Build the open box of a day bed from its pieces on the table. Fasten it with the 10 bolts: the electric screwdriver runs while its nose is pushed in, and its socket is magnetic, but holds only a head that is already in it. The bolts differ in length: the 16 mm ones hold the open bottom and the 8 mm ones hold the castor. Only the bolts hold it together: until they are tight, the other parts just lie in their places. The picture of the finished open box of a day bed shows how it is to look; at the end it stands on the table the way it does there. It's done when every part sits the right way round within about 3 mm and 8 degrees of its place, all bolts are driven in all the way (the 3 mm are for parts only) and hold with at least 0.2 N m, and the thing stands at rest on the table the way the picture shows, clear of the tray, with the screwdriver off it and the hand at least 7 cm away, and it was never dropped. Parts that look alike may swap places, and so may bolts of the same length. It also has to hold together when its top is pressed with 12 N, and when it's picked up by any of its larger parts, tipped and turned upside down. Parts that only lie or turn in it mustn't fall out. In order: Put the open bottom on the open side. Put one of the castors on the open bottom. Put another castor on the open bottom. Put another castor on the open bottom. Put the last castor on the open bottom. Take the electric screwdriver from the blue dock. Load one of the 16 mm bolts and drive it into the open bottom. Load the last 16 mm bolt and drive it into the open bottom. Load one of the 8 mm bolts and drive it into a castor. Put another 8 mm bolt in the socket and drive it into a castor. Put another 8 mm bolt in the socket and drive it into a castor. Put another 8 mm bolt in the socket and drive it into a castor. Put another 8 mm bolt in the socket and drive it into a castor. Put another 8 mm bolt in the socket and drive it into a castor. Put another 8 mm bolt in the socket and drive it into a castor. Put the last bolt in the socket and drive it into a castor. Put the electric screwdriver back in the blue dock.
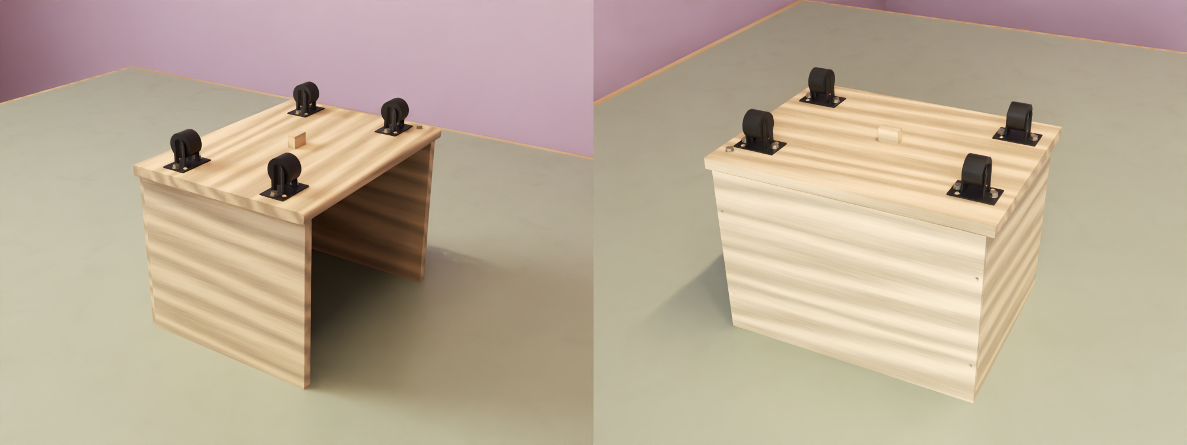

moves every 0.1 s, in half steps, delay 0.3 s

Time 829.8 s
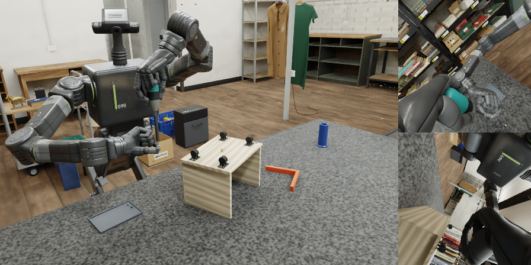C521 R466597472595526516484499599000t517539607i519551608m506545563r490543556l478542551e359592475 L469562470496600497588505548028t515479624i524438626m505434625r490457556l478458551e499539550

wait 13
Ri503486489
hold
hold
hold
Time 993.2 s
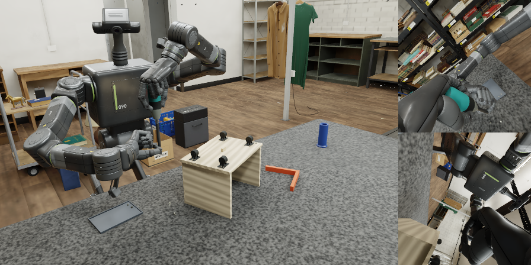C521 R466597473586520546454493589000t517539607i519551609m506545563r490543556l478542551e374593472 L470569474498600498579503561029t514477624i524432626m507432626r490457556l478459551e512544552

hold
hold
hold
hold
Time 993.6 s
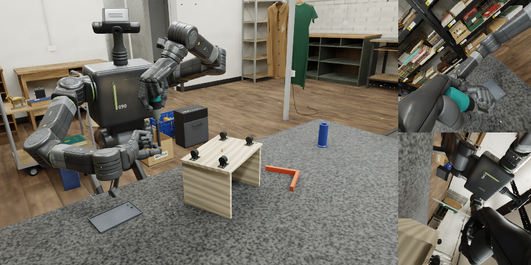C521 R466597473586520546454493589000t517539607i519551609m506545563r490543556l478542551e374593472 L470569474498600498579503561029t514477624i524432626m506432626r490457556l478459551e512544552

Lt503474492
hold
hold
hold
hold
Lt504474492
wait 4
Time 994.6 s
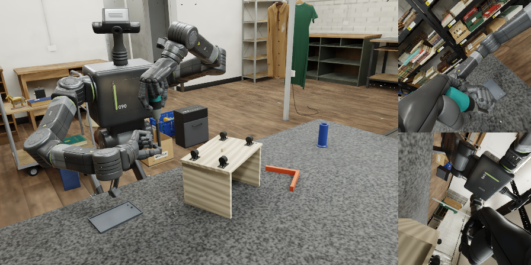C521 R466597473586520546454493589000t517539607i519551609m506545563r490543556l478542551e374593472 L470569474498600498579503561029t515477624i524432626m506432626r490457556l478459551e512544552

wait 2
Rt501508497i502490492 L501496504
Rt500501500i500498499
Rt500499500i500501500
Rt500498500i500502500
Rt500497500i500502500
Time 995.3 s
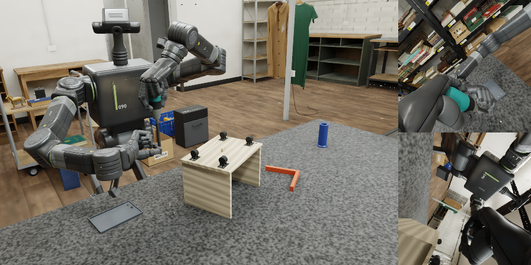C521 R466597473586520546454493589000t517539607i519551609m506545563r490543556l478542551e374593472 L470569474498600497579503561029t515477624i524432626m506432626r490457556l478459551e512544552

Rt500496500i499505500m500500501r500500501l500500501
Rt500496500i499507500m500499505r500499502l500498504
Rt500498499i499505499m500498507r500498506l500499503
Rm500498508r500499504l500498505 Lt502474492
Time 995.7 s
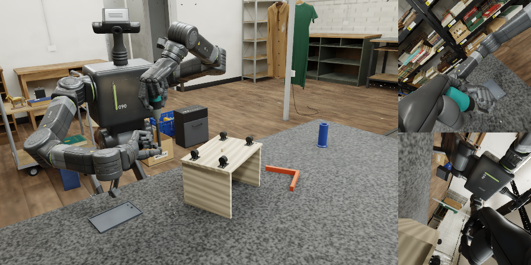C521 R466597473586520546454493589000t517538607i519553609m506545563r490543556l478542551e374593472 L471569474498600497579503561029t515477624i524432626m506433626r490457556l478459551e512544552

Rt501500500m500499504l500500503
Rm500499503r500500502l500500503
Rm500500502
R498498502m500500502r500500502l500500502 L499494504t503474492
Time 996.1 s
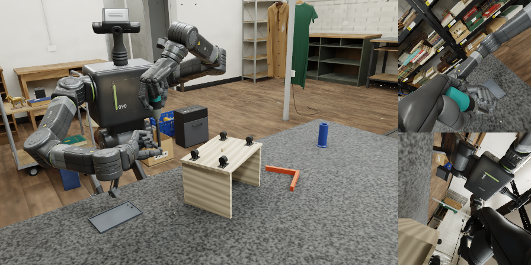C521 R466597473586520546454493589002t517534606i518559608m506543569r490541561l478540555e374593472 L471569474498600497579503561029t515477624i524432626m506432626r490457556l478459551e512544552

R498502502m500501502r500500502 L498486502
R498508502l501500501 L504478507500496500500
R494514499r500499502l501499501 L518472516500490500500e510480516
R487524497494500499500e491512498 L540474534500480500500
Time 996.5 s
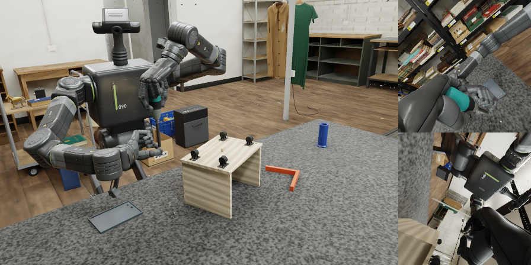C521 R466597473586520546454493589002t518534607i518559608m506543573r490541563l478540558e374593472 L470569474498600498579503561029t515477624i524432626m506432626r490457556l478459551e512544552

R481538496482500494500 L568484554500468500500e563488568
R476550495469498489500e475512497 L588498572500456500500
R475538497452496480500 L600500580500450500500e580494609
R474538502441492474500 L603508583500450500500
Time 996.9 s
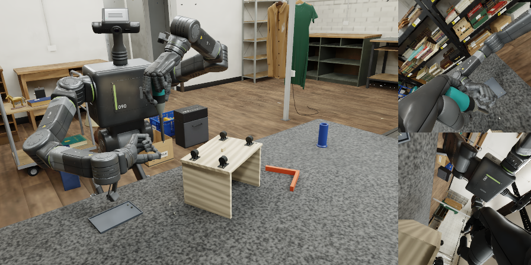C521 R464601472587521546454495589002t518534607i518559608m506543574r490540566l479539560e374594472 L475565478498600497574503567029t515477624i524432626m506432626r490457556l478459551e515541556

R475522499434488470500 L600498580500450500500
R473522500434484470500 L596498579500450500500e547500606
R473524500432480470500 L596504581502448502500
R475522499434476470500 L597504583500450500500
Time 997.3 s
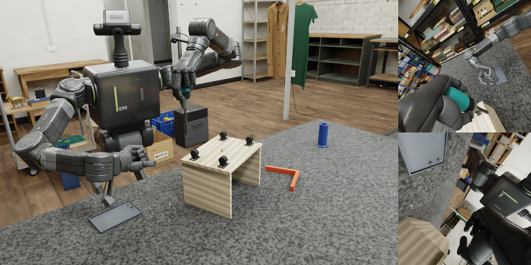C521 R459609472588522542453529583002t518534607i518559608m506543574r490540566l479539560e367596472 L493566494499600497548503587029t515477624i524432626m506432626r490457556l478459551e530541575

R477520499434470472500e468484503 L601504582500450500500e525510601
R479520499437466473500 L595506575500454500500
R479520497437464475500 L578512564502460500500
R479522497439462477500 L553522545502472500500
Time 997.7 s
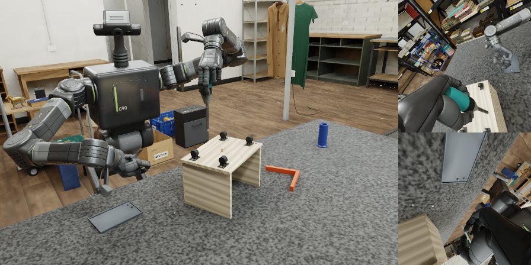C521 R454614473587523544454570554002t518534607i518559608m506543574r490540566l479539560e358594472 L510568511500600496516504599029t515477624i524432626m506432626r490457556l478459551e538542595

R481520496439458477500 L528526524
R481518498442456478500 L508528508
R480520501442454480500 L498526500
R480520501445452484500 L496518501
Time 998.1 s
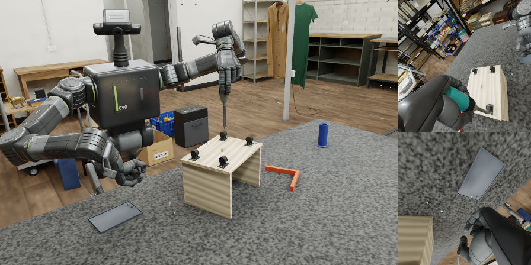C521 R449619473579529554460591509002t518534607i518559608m506543574r490540566l479539560e353592473 L523571523500600497492503600029t515477624i524432626m506432626r490457556l478459551e541545611

R480518501445448486500
R481516498447448485500
R482516500448448487500
R482516502448446489500
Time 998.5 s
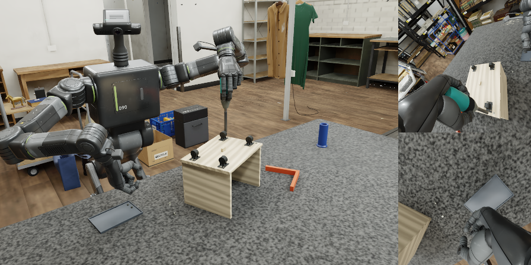C521 R445624473565543563476590464002t518534607i518559608m506543574r490540566l479539560e348591474 L523576523500600497492503600029t515477624i524432626m506432626r490457556l478459551e542548613

R484514502449444491500
R484514502451444491500
R484514502451442493500
R484516502452442495500
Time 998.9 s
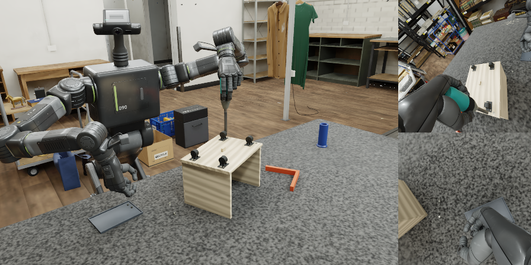C521 R440629473545561565502572431002t518534607i518559608m506543574r490540566l479539560e344590475 L523576523500600497492503600029t515477624i524432626m506432626r490457556l478459551e542548613

R484516504452440495500
R481518506450440497500
R481516506450438497500
R481516508452440498500
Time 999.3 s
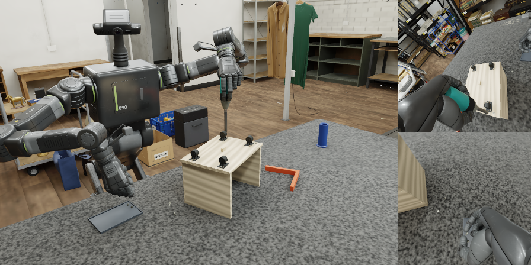C521 R436633471525579556535547419002t518534607i518559608m506543574r490540566l479539560e341590476 L523576523500600497492503600029t515477624i524432626m506432626r490457556l478459551e542548613

R481516506452440498500
R481520508453442500500e472490512
R481522506457446500500
R483524506463454500500
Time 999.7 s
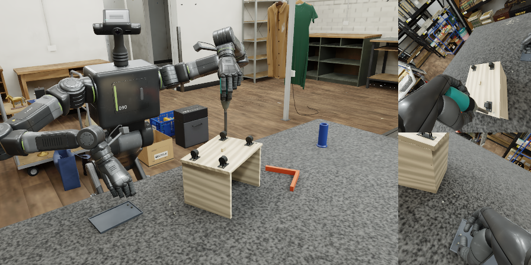C521 R432637471507594534567521429002t518534607i518559608m506543574r490540566l479539560e336589478 L523576523500600497492503600029t515477624i524432626m506432626r490457556l478459551e542548613

R489528505477470499500
R495526503487484499500
R498522502
R498514502
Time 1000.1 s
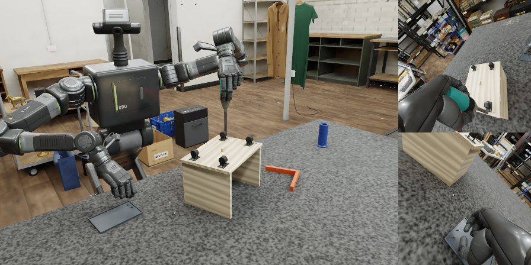C521 R429642470500600509588505452002t518534607i518559608m506543574r490540566l479539560e331588480 L523576523500600497492503600029t515477624i524432626m506432626r490457556l478459551e542548613

L498496502
hold
hold
hold
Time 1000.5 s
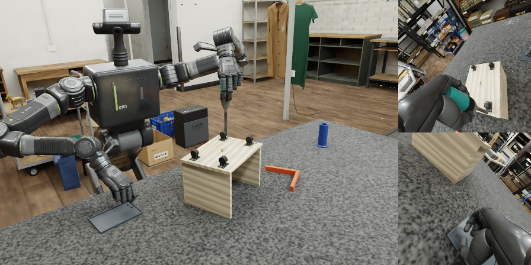C521 R429646470500600506590503456002t518534607i518559608m506543574r490540566l479539560e330589481 L523576523500600497492503600029t515477624i524432626m506432626r490457556l478459551e542548613

hold
hold
hold
hold
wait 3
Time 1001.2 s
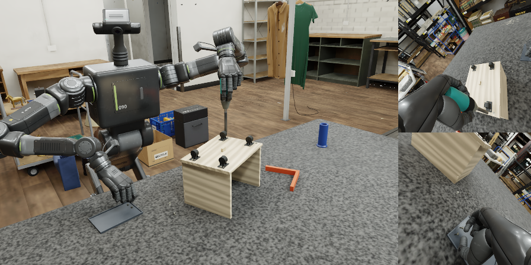C521 R429646470500600506590503456002t518534607i518559608m506543574r490540566l479539560e330589481 L524576523500600497492503600029t515477624i524432626m506432626r490457556l478459551e542548613

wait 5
L496496501
L495498497
L493498495
L493500495
L493498497
hold
hold
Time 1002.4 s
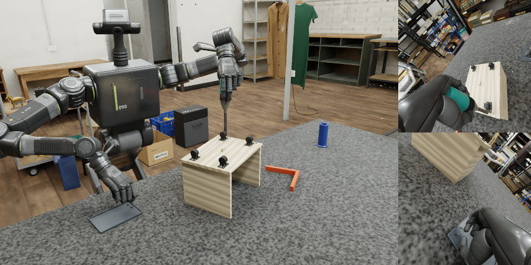C521 R429646470500600506590503456002t518534607i518559608m506543574r490540566l479539560e330589481 L523577523500600497492503600029t515477624i524432626m506432626r490457556l478459551e542548612

hold
hold
hold
Lm500513494
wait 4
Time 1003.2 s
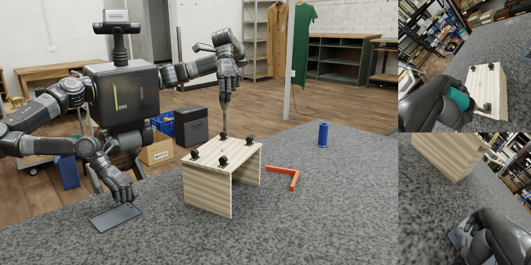C521 R429646470500600506590503456002t518534607i518559608m506543574r490540566l479539560e330589481 L522577522500600497492503600029t515477624i524432626m506433626r490457556l478459551e542548612

hold
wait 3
L498498500
L500500500
L500502498
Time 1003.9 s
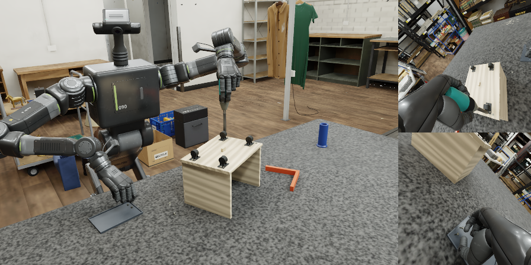C521 R429646470500600506590503456002t518534607i518559608m506543574r490540566l479539560e330589481 L522577522500600497492503600029t515477624i524433626m507433625r490457556l478459551e542548612

L500502500
L500502500
L500504502
L500504502
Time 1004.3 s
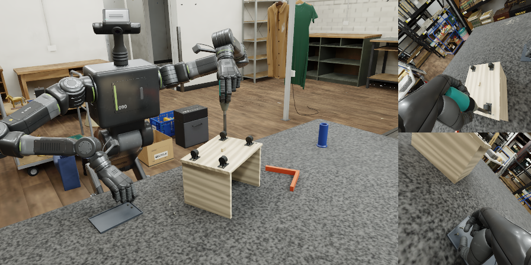C521 R429646470500600506590503456002t518534607i518559608m506543574r490540566l479539560e330589481 L523578522500600497492503600029t515477624i524433626m507433625r490457556l478459551e542548611

L498508502
L498506502
hold
L498496502t504474492m499512495
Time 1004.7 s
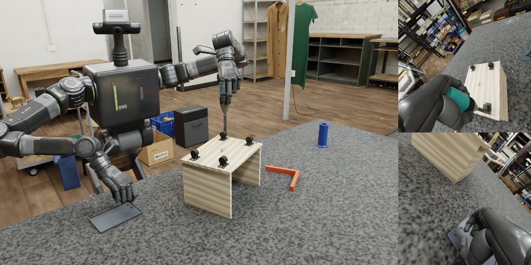C521 R429646470500600506590503456002t518534607i518559608m506543574r490540566l479539560e330589481 L523579521500600497492503600029t515477624i524433626m507433625r490457556l478459551e542549612

hold
hold
Lt502474492
hold
